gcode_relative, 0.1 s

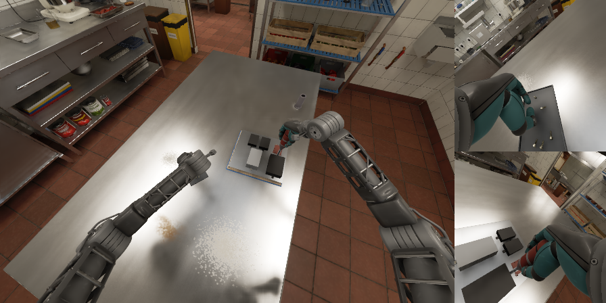R 623 -257 925, -5 1 -100, 98 20 -5, 27, tips 15 25 124, 24 66 125, 6 67 125, -10 43 56. L 562 181 793, 1 1 -100, -62 -79 -2, 2, tips 17 -35 106, 18 -59 108, 6 -43 74, -10 -40 66. Base. Head 0 58. Camera 228 0 1476, 52 0 -85, 0 -100 0

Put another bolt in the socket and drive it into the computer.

T1 G91 G1 X-1.5 Y0.5 Z0.0 A0.0 B0.0 C0.0 S12.2
T2 G91 G1 X0.0 Y0.0 Z0.0 A0.0 B0.0 C0.0 S1.4
